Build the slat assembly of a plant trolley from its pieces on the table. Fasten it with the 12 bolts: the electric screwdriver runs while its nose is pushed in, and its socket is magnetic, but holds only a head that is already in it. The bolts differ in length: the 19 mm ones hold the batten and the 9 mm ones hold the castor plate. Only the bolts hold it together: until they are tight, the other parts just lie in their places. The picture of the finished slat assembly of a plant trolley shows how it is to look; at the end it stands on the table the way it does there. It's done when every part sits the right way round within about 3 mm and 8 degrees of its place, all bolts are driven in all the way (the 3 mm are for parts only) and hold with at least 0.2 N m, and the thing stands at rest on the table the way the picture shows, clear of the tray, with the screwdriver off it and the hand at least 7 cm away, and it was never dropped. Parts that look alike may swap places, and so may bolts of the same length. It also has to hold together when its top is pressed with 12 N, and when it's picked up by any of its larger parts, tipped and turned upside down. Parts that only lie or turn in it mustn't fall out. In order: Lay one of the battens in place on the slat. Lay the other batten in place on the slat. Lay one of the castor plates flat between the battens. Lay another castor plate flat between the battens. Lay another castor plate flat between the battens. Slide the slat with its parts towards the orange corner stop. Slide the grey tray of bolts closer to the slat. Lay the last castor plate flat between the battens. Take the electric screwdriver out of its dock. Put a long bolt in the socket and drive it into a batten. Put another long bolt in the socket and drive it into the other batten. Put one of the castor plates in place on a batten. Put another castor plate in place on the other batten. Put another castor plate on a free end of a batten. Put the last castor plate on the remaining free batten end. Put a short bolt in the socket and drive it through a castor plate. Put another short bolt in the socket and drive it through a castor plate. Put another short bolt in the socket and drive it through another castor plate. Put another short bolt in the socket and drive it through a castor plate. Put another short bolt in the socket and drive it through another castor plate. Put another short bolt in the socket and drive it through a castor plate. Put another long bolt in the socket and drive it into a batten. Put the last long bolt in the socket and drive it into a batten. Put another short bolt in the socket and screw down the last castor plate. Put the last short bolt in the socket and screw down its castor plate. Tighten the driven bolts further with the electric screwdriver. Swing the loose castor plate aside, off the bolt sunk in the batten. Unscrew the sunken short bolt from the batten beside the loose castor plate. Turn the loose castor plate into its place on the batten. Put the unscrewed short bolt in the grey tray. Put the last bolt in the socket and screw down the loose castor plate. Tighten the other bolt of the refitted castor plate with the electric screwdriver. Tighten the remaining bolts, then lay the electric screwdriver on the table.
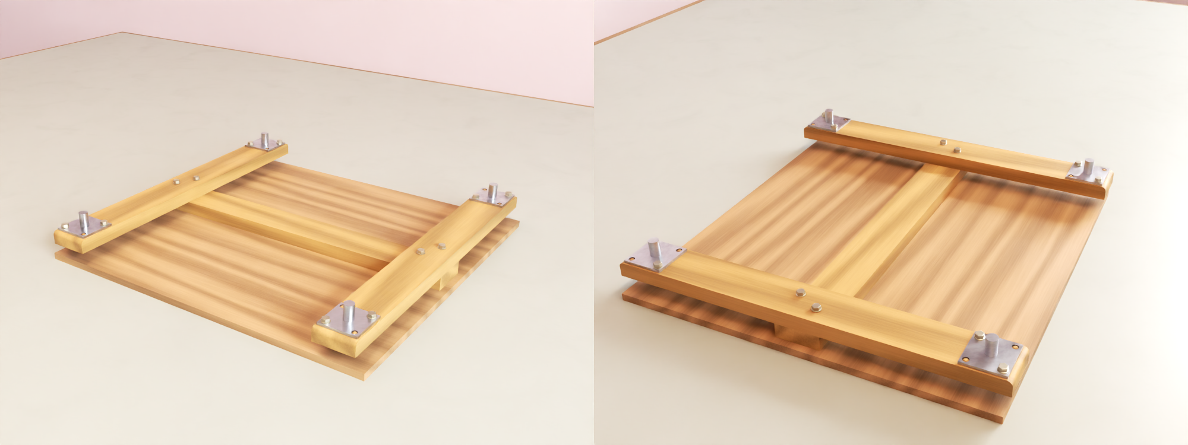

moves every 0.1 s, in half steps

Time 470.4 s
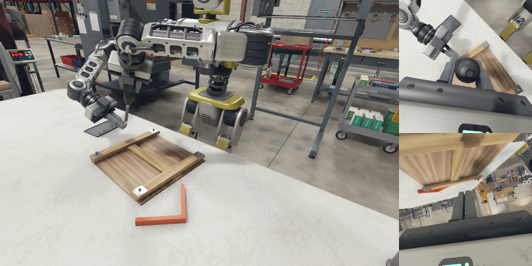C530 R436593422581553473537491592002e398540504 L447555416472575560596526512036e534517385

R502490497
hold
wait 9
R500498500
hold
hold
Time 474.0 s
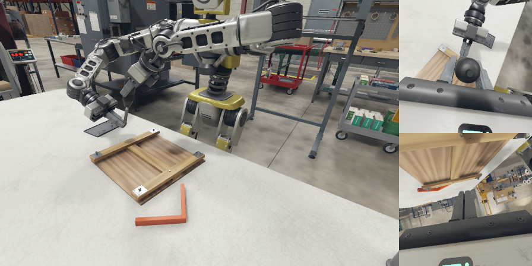C530 R436592421581552473537491593001e398539504 L444557414435571528528488595036e549504384

L500500500500502500500
hold
hold
L500500500499500502500
L500500500
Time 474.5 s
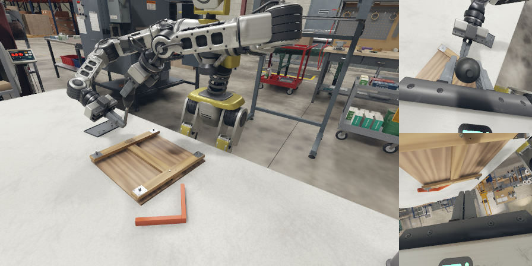C530 R436592421581552473537491593001e398539504 L444557414436571530531488594036e548505383

R500500500
hold
hold
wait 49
R500500500500500500514
R500500500500500500512
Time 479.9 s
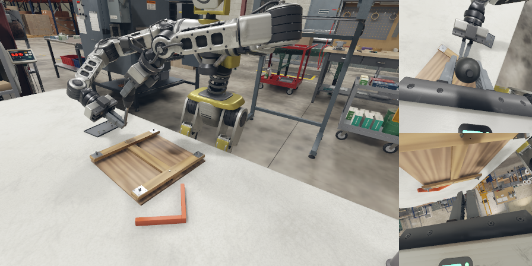C530 R436592421581552473537491593006e398540504 L444557414436571530531488594036e548505383

hold
hold
R499500502
R493496503 L502496501
R483494508499498502500
R471494517497494508500 L501496498
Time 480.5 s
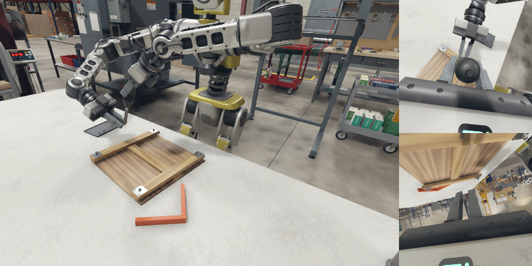C530 R435592422581552473537491593013e398539505 L444557414436571529531489594036e549504383

R459498529495488516500 L502498497500502500500
R452506543494482525500 L505500489498506499500
R449514556493474531500 L509504477497510498500e507510497
R447522563492468535500 L514508462493518496500
R446528565491466537500 L522510450489524495500
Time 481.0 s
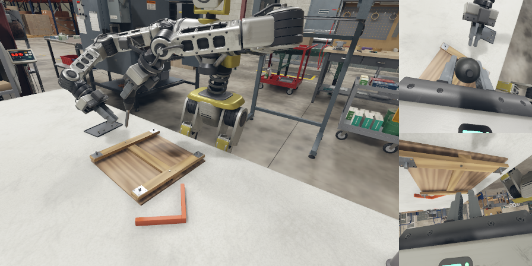C530 R421594434571569484519504598013e395534511 L446558410440573532538491592036e550507383

R446532568494464536500e490478527 L527514441489530495500
R445532570495462535500 L528514435490534494500
R445538570496460533500 L528514432488534493500e488516500
R446540568499458532500 L526514431485534493500
R446542565502458532500 L527516430485534493500
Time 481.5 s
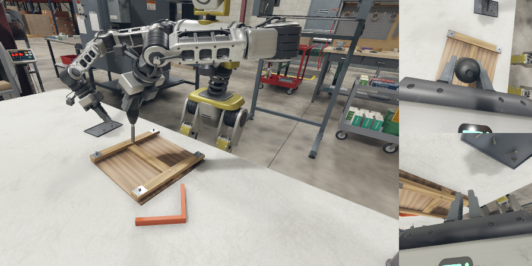C530 R407604453548588502481509598013e394530518 L453562393455580540563497577036e548513382

R449542560502460527500 L531518427487534494500
R455544554502466523500e500496512 L531518427487534494500e466504505
R465542542503474518500 L528518428485534493500
R478536524502484513500 L527516430485534493500
R490532513501492506500 L527522434488532493500
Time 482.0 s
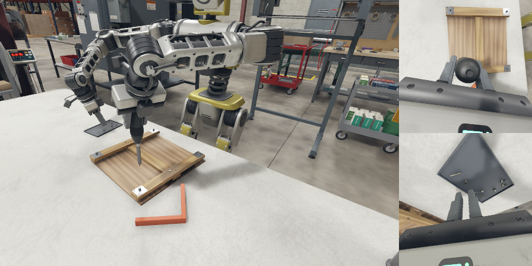C530 R397614465528595514454501589013e394530521 L461567373473587541584500554036e539516384

R497524505 L522524445490526494500
R500514500 L517526461493518496500
L511526479495510497500
L506524490
L502516497497502501500
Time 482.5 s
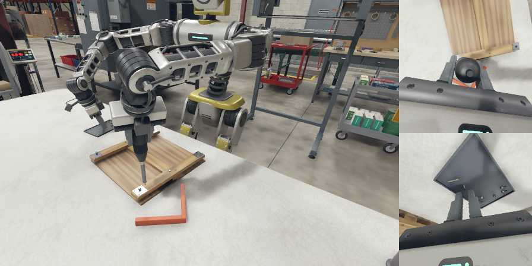C530 R396618465527595515453500588013e394532520 L464574364483590540591500541036e531519386

L500510500
L499502502500500500500
hold
hold
hold
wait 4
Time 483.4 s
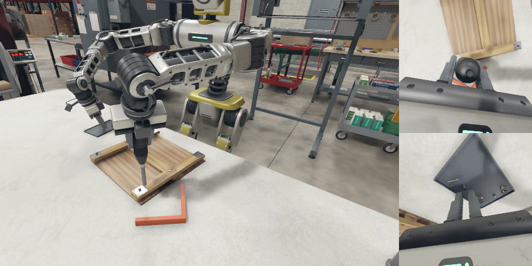C530 R396618465528595515453500588013e394532520 L464576364483590539591500541036e531520386

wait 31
R500504500 L500504500
R500510500500502500500 L500512500
R502514501 L500516500
R502514501 L500510500
R500512500 L500506500
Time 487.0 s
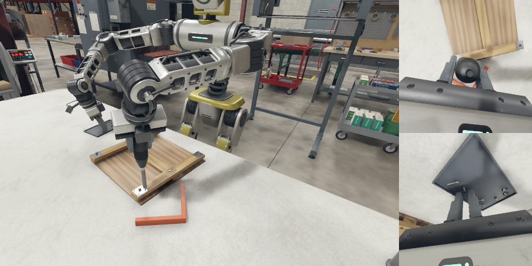C530 R396620466528595515454500589013e394533519 L464578364483590539591500541036e531522387

L500504500
R500504500 L499502502
R500502500500500500494 L498500503
L499500502
L499500497
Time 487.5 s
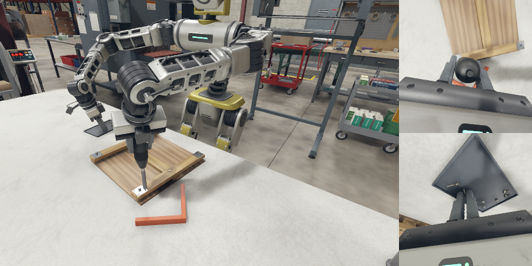C530 R396621465528595515454500589006e394533519 L464579365483591539591500541036e531522387

L502500497
R500502500500500500497 L502500501e504492498
hold
L496496500
L497496498
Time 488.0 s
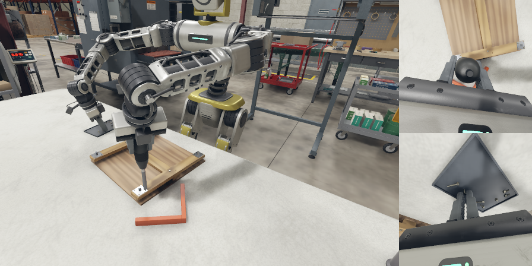C530 R396621465528595515454500589006e394534519 L464580364483590539591500541036e530521387

R502502501500500500506 L502498497
hold
L500500500
hold
hold
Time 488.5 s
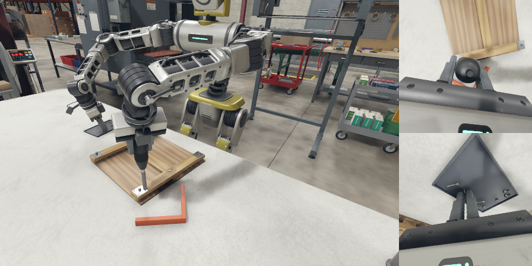C530 R396621465528595514454500589006e394534519 L464580364483590539591500541036e530521387

hold
hold
hold
hold
hold
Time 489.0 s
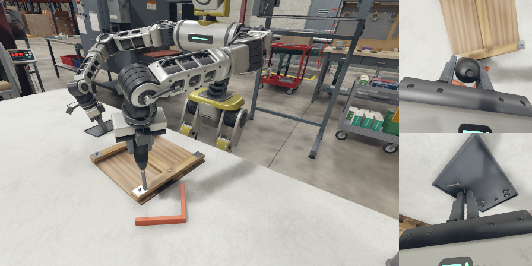C530 R396621465528595515454500589006e394534519 L464580364483590539591500541036e530521387

hold
hold
hold
hold
R499500502 L500500500
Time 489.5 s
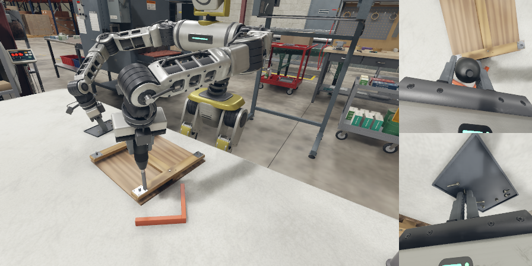C530 R396621465528595515454500589006e394534519 L464580364483590539591500541036e530521387

R499494502 L500502500
R501488506 L500504500
R504486512 L500506500
R504494517 L499508502
R503506514 L497512501
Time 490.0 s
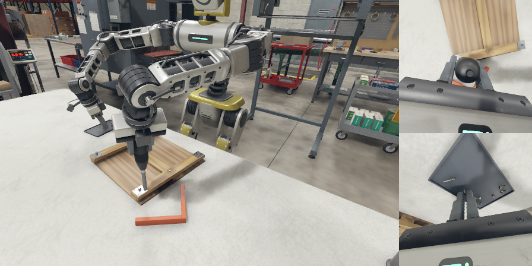C530 R397619468528595514454500589006e394533522 L464580364483590539591500541036e530522387

R502512508 L497512501
R500510504500500500515
R500506500500500500506 L500510500
R500504500
hold
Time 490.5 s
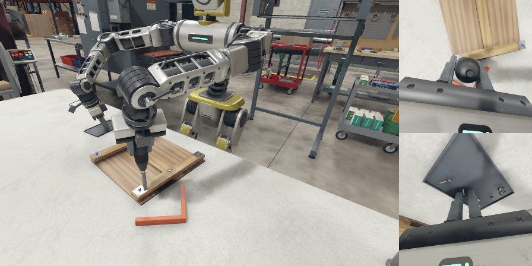C530 R397621469528595515453500589012e394533522 L464581364483590539591499541036e530522387

hold
hold
hold
hold
hold
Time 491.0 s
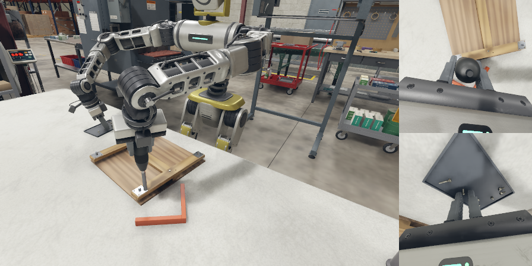C530 R397621469528595514453500589012e394533522 L464581364483590540591499541036e530522387

R498498499
R498492499
R498488499499500502500 L497508501
R497486498497500505503
R493490496494500513500 L497510501
